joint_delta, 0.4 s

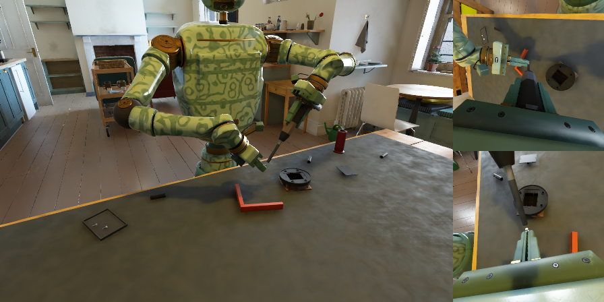R joints 59 40 -72 100 103 -61 154, 460 -60 851, 2 67 -74, 100 -3 0, 2. L joints 85 41 -79 108 119 -75 82, 462 55 993, -1 -58 -82, 3 82 -58, 32. Torso joints 313. Base. Camera 1074 -507 1252, -81 42 -41, 46 89 -1

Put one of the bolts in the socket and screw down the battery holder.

R501502500502502499501499 L495492498498490507502468
